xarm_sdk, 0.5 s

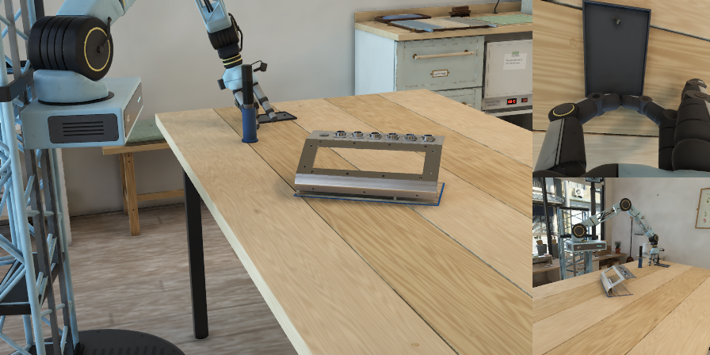R 451 698 10, 28 -1 -96, 32 -94 11, 0, tips 0 -13 157, 30 111 168, 0 10 160, -30 111 167. Camera 408 -1680 579, 3 95 -31, 100 -4 -3
arm.set_servo_cartesian([450.8, 698.1, 9.9, 173.6, -15.1, 20.6])
arm.set_gripper_position(0)
arm.move_thumb(0.0, -13.2, 157.3)
arm.move_index(30.3, 111.2, 168.0)
arm.move_middle(0.0, 9.6, 159.6)
arm.move_ring(-30.3, 111.1, 167.3)

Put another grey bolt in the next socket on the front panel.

arm.set_servo_cartesian([448.1, 695.8, 11.6, 173.6, -15.1, 20.6])
arm.move_thumb(0.0, -12.4, 157.0)
arm.move_index(30.3, 116.7, 163.4)
arm.move_middle(0.0, 8.3, 158.5)
arm.move_ring(-30.3, 110.6, 168.1)
